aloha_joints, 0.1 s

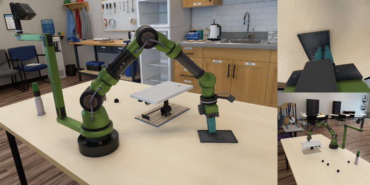R joints 52 40 12 95 -26 46 -172, 353 -340 789, 8 -11 -99, 80 61 0, 12. Camera -481 -666 1258, 71 63 -32, 65 -76 -6
[0.903, 0.693, 0.203, 1.651, -0.459, 0.800, -3.006, 0.13]

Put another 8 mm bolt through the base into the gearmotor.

[0.903, 0.703, 0.205, 1.652, -0.461, 0.787, -3.007, 0.13]
